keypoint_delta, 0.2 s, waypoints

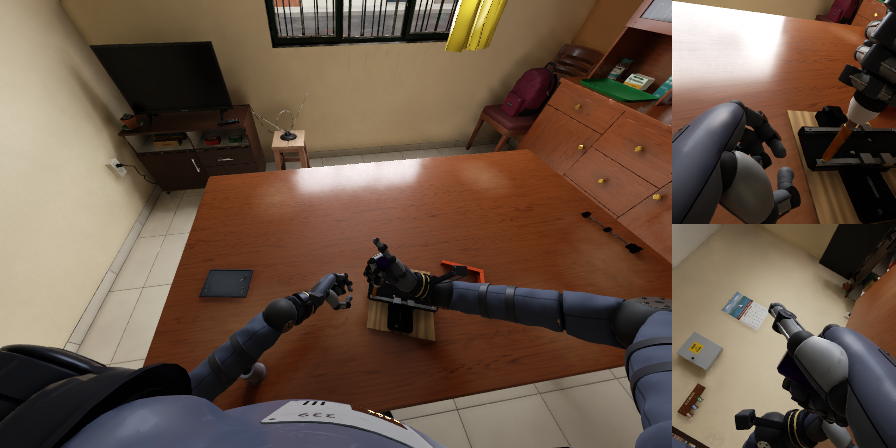R 63 464 238, -86 -27 -42, -41 -10 91, 0, tips 67 96 78, 21 33 76, 5 29 65, -11 27 59, -27 35 69. L 46 621 255, 79 62 -6, -8 0 -100, 3, tips 17 -34 106, 18 -60 108, 6 -43 74, -10 -40 66, -21 -39 60. Base. Head 9 50. Camera 694, 0 77 64, 100 0 0

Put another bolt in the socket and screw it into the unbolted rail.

R500472500500500500500500500t497500501i500500494m500502494r499502496l500501497 L500500500500499505499499496t500500500i500500500m500500499l500500500 B500500500 E500500
